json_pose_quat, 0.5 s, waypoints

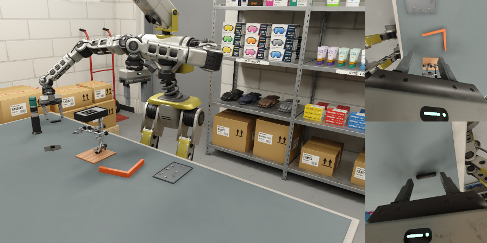R 285 -582 31, 23 46 -86, -89 45 0, 68. L 480 131 275, 0 0 -100, 95 -30 0, 62. Base. Camera 1419 835 595, -83 -44 -33, -48 88 2
{"right": {"position": [0.285, -0.582, 0.031], "rotation": [0.227, -0.508, 0.820, 0.138], "gripper": 0.068}, "left": {"position": [0.480, 0.131, 0.275], "rotation": [0.000, 0.805, 0.593, -0.001], "gripper": 0.062}, "base": [0.000, 0.000, 0.000]}

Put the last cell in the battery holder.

{"right": {"position": [0.288, -0.572, 0.027], "rotation": [0.238, -0.506, 0.816, 0.145]}, "left": {"rotation": [0.000, 0.805, 0.594, 0.000]}}
